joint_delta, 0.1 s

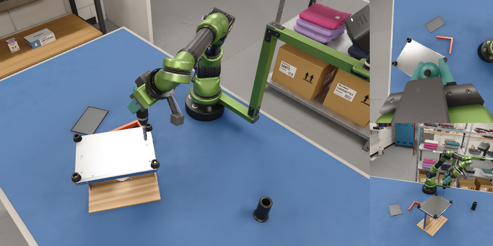R joints -54 28 -35 62 -70 131 52, 405 115 361, 7 -62 -78, -99 -11 0, 36. Camera 737 625 913, -49 -49 -72, -72 70 1

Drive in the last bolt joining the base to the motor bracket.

R498498502507503495509464
